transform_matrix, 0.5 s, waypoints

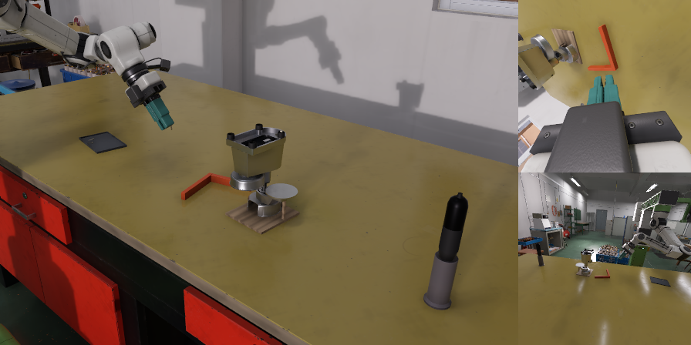R 592 -328 925, 16 -56 -81, -6 82 -57, 6. Base. Camera -122 -1290 1346, 67 61 -43, 67 -74 2
matrix: -0.985 -0.061 0.159 0.592 -0.140 0.817 -0.560 -0.328 -0.095 -0.574 -0.813 0.925; gripper: 0.006
base: 0.000 0.000 0.000

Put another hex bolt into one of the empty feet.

matrix: -0.860 0.468 0.202 0.581 0.330 0.813 -0.480 -0.442 -0.389 -0.346 -0.853 0.965; gripper: 0.000
